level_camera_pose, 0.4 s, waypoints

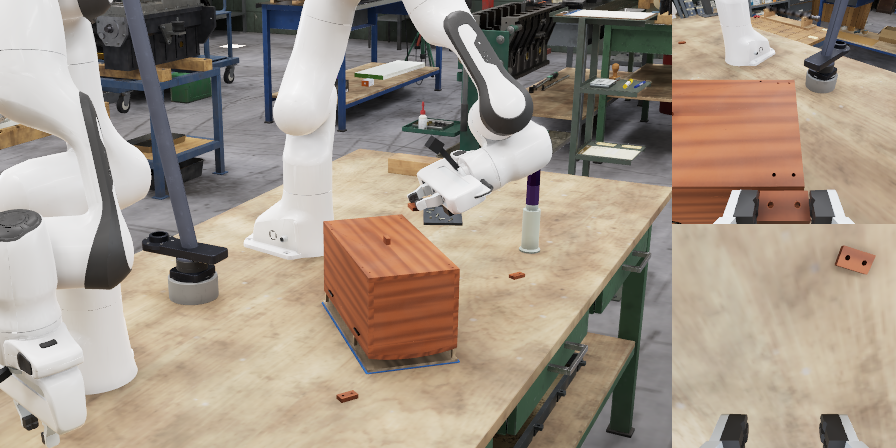R -389 645 1110, 1 100 1, -68 0 73, 43. L 156 554 1807, -91 34 -23, -25 0 97, 30. Camera 757, 0 32 95, 100 1 0
R403661528501600501432500573043 L539639702409534477475500597030

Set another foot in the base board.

R382671525500600500447500585043 L539639702409534477475500597000
